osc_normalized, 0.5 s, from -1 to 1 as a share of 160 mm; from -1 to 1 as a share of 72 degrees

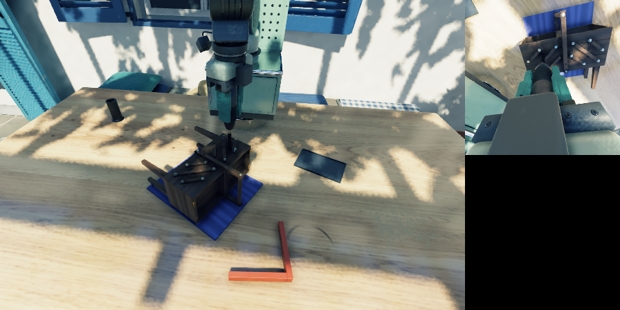R 369 -3 237, 1 1 -100, 87 -49 0, 32. Camera 816 61 502, -74 -9 -66, -14 99 1

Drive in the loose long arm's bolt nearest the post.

[0.000, 0.000, 0.053, 0.000, 0.000, 0.000, 0.52]
